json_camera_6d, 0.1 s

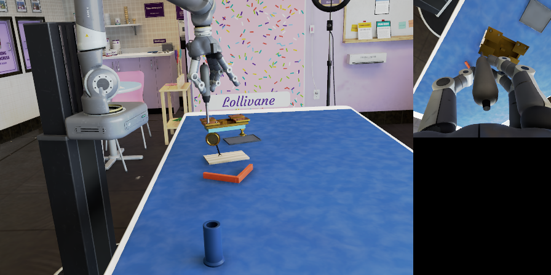R 2 -179 1344, 8 95 31, 83 -24 51, 18, tips 0 -20 176, 30 18 177, 0 21 177, -30 108 170. Base. Camera 504, -6 -96 -28
{"arm": {"position": [0.002, -0.179, 1.344], "rotation": [-0.555, -0.220, 0.802, 0.828, -0.237, 0.508], "gripper": 0.018, "thumb": [0.000, -0.020, 0.176], "index": [0.030, 0.018, 0.177], "middle": [0.000, 0.021, 0.177], "ring": [-0.030, 0.108, 0.170]}, "base": [0.000, 0.000, 0.000]}

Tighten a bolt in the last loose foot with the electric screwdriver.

{"arm": {"position": [0.002, -0.177, 1.345], "rotation": [-0.556, -0.220, 0.802, 0.828, -0.237, 0.509], "gripper": 0.003, "thumb": [0.000, 0.001, 0.167], "index": [0.030, 0.000, 0.170], "middle": [0.000, 0.001, 0.170], "ring": [-0.030, 0.108, 0.170]}, "base": [0.000, 0.000, 0.000]}
